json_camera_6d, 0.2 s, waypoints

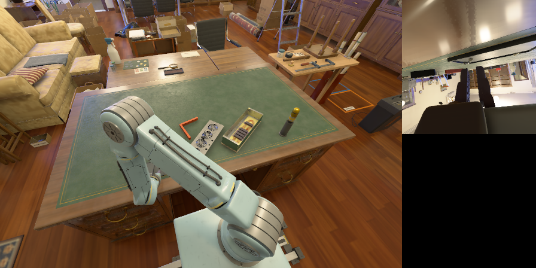R -210 190 792, -2 -14 99, -100 2 -1, 12. Base. Camera 1523, 0 -65 -76
{"arm": {"position": [-0.210, 0.190, 0.792], "rotation": [0.019, 0.990, 0.142, -1.000, 0.021, -0.014], "gripper": 0.012}, "base": [0.000, 0.000, 0.000]}

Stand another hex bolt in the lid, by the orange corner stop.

{"arm": {"position": [-0.210, 0.189, 0.802], "rotation": [0.019, 0.990, 0.142, -1.000, 0.021, -0.014], "gripper": 0.012}, "base": [0.000, 0.000, 0.000]}
